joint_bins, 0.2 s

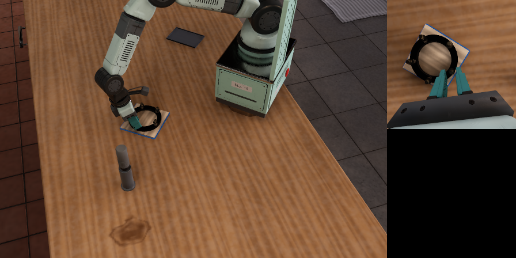R joints -38 64 19 85 -20 50 16, 304 346 807, -22 -19 -96, -73 68 3, 24. Camera -339 1163 1928, 30 -59 -75, -89 -45 0

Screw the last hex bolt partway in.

126 118 130 152 97 101 93 64
